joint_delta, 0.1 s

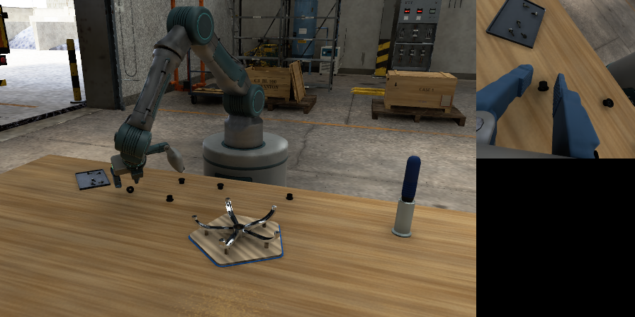R joints 13 44 99 -35 73 -37, 441 -235 805, -57 -43 -70, -68 73 11, 40. Torso joints 73. Base. Camera 1384 407 1265, -90 -28 -34, -31 95 1

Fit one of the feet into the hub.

R500500500500500500491 B500500500
